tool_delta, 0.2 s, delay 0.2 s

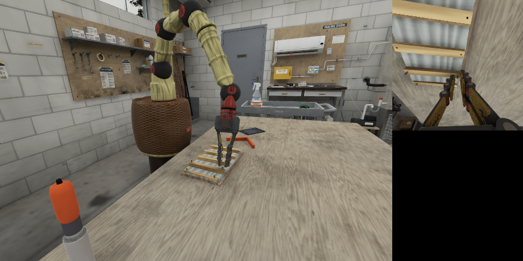R 97 325 626, -14 92 -37, 94 1 -34, 13. Base. Camera 1141, -1 29 96, 100 3 0

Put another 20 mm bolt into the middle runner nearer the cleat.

R529502458499510498497 B500500500
